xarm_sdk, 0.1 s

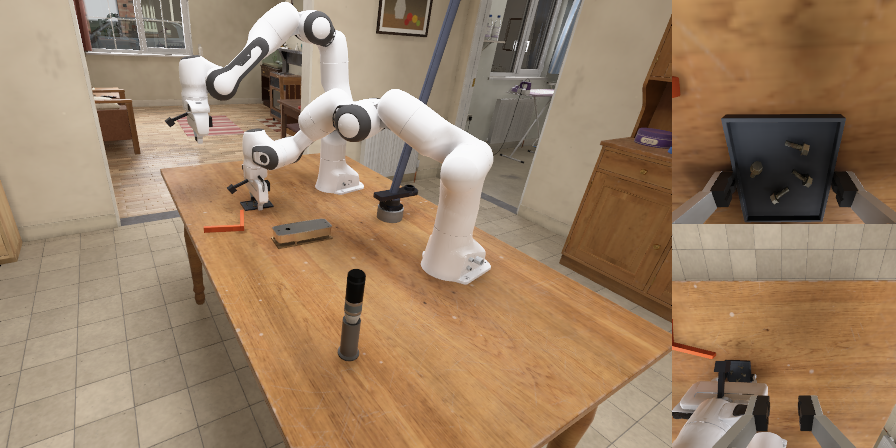R 601 -441 240, 0 0 -100, 0 -100 0, 24. L 433 -296 15, 0 -1 -100, -5 -100 1, 80. Camera 879 1028 630, -47 -76 -45, -87 50 6
right.set_servo_cartesian([600.5, -440.9, 240.3, 179.9, -0.2, -0.1])
right.set_gripper_position(250)
left.set_servo_cartesian([433.5, -295.7, 14.7, 179.6, 0.0, -2.8])
left.set_gripper_position(850)

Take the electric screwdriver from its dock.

left.set_servo_cartesian([433.5, -295.7, 17.7, 179.6, 0.0, -2.8])
